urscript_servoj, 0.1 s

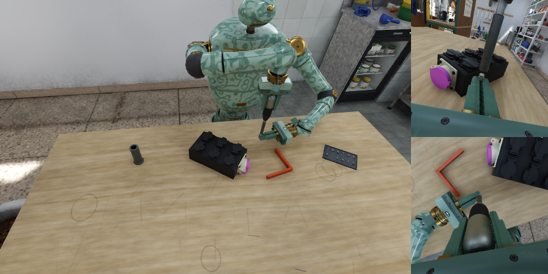R joints 120 11 -84 88 -116 123 47, 480 4 278, 1 0 -100, -17 -99 0, 34. L joints 50 42 -60 104 142 -39 107, 481 13 103, 9 -99 -10, -100 -9 0, 3. Torso joints 220. Base. Camera 1116 -328 797, -69 8 -72, 12 99 1
servoj([2.1027, 0.1836, -1.4647, 1.5393, -2.0324, 2.1483, 0.8164]) # right
rq_move(175) # right
servoj([0.8722, 0.7262, -1.0404, 1.8107, 2.4866, -0.6720, 1.8640]) # left
rq_move(248) # left
set_torso([0.220])
set_base([0.000, 0.000, 0.0000])

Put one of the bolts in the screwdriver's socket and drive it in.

servoj([2.0928, 0.1878, -1.4664, 1.5493, -2.0368, 2.1402, 0.8244]) # right
rq_move(198) # right
rq_move(245) # left
